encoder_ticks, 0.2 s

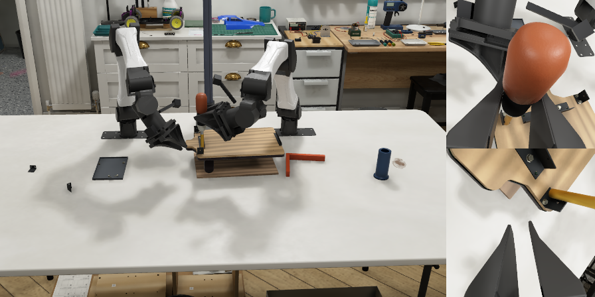R joints 16 8 109 38 62 47, 377 -93 105, 22 56 -80, 34 73 60, 17. L joints 24 34 70 69 27 100, 392 -37 214, -31 -84 -45, -94 33 4, 29. Camera 1876 -40 835, -90 5 -44, 5 100 0
2236,2142,3288,2483,2750,2581,17,2324,2432,2844,2835,2356,3191,29

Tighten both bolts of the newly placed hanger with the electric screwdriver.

2236,2142,3288,2483,2750,2581,18,2324,2436,2844,2835,2356,3191,19
